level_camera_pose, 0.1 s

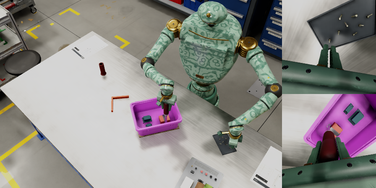R 84 1319 990, 0 100 0, -92 0 39, 35. L 487 1481 800, 11 99 -4, 35 0 94, 7. Base. Camera 1521, -4 76 64, 100 6 0
R521830498500600500408500539035 L622870450511599496535500594007 B500500500

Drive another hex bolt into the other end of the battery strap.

R521829498500600500408500539022 L622870450511599496535500594008
